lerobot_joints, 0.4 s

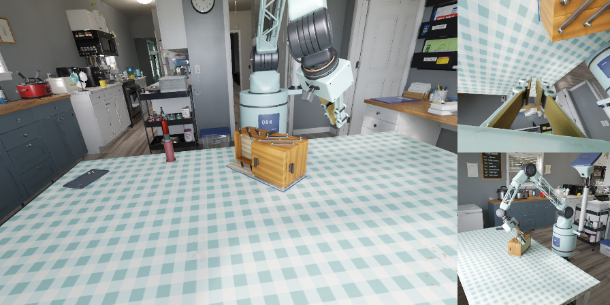R joints 7 44 107 32 65 -137, 643 95 221, -40 54 -74, -90 -36 23, 13. Torso joints 155. Base. Camera 1327 -337 430, -92 7 -39, 10 99 -6
{"j1.pos": 6.6, "j2.pos": 43.9, "j3.pos": 106.8, "j4.pos": 32.1, "j5.pos": 65.0, "j6.pos": -136.7, "grip.pos": 8, "t1.pos": 155.0, "forward.pos": 0.0, "left.pos": 0.0, "turn_left.pos": 0.0}

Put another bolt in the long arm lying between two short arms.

{"j1.pos": 17.7, "j2.pos": 44.2, "j3.pos": 111.5, "j4.pos": 41.2, "j5.pos": 64.1, "j6.pos": -126.4, "grip.pos": 8, "t1.pos": 155.0, "forward.pos": 0.0, "left.pos": 0.0, "turn_left.pos": 0.0}
